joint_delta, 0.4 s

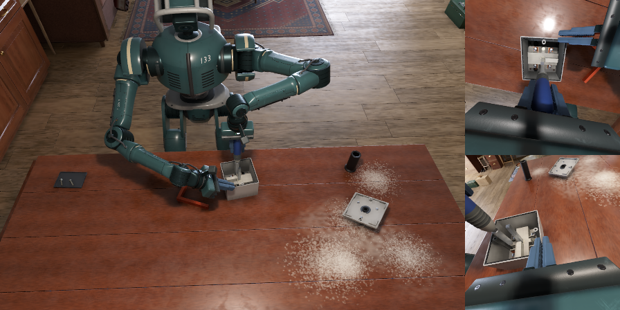R joints 60 12 -69 72 -78 56 -57, 480 129 100, -13 81 -57, 99 16 0, 4. L joints 110 46 -105 121 -78 83 71, 377 161 192, 0 0 -100, -2 -100 0, 29. Torso joints 343. Base. Camera 1184 103 1121, -64 3 -77, 6 100 -1

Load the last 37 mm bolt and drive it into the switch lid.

R492494498484500499484503 L493502496500492491498471 T499 B500500500
